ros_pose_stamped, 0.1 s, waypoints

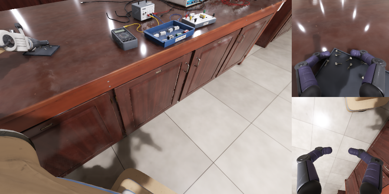R 414 -366 78, 0 0 -100, 17 99 0, 39, tips 0 -28 130, 0 27 131. L 439 887 4, 53 70 -48, 80 -60 1, 49, tips 0 33 132, 0 -33 131. Base. Head 28 50. Camera 123 37 373, 56 30 -77, 47 -88 0
right_pose: {position: {x: 0.4142, y: -0.3663, z: 0.0782}, orientation: {x: -0.084, y: -0.996, z: 0.000, w: 0.001}}
right_gripper: {position: 0.0386}
right_thumb: {thumb_x: 0.0000, thumb_y: -0.0280, thumb_z: 0.1302}
right_index: {index_x: 0.0000, index_y: 0.0272, index_z: 0.1307}
left_pose: {position: {x: 0.4393, y: 0.8867, z: 0.0044}, orientation: {x: -0.768, y: -0.390, z: -0.456, w: 0.224}}
left_gripper: {position: 0.0491}
left_thumb: {thumb_x: 0.0000, thumb_y: 0.0325, thumb_z: 0.1319}
left_index: {index_x: 0.0000, index_y: -0.0332, index_z: 0.1310}
base: {forward: 0.0000, left: 0.0000, turn_left: 0.000}
head: {pan: 0.489, tilt: 0.874}

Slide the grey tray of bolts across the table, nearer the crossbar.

right_pose: {position: {x: 0.4143, y: -0.3657, z: 0.0784}, orientation: {x: -0.085, y: -0.996, z: -0.002, w: -0.001}}
right_gripper: {position: 0.0387}
right_thumb: {thumb_x: 0.0000, thumb_y: -0.0282, thumb_z: 0.1302}
right_index: {index_x: 0.0000, index_y: 0.0272, index_z: 0.1306}
left_pose: {position: {x: 0.4391, y: 0.8833, z: -0.0010}, orientation: {x: -0.773, y: -0.390, z: -0.449, w: 0.222}}
left_gripper: {position: 0.0333}
left_thumb: {thumb_x: 0.0000, thumb_y: 0.0293, thumb_z: 0.1308}
left_index: {index_x: 0.0000, index_y: -0.0205, index_z: 0.1258}
base: {forward: -0.0036, left: -0.0087, turn_left: 0.000}
head: {pan: 0.485, tilt: 0.874}
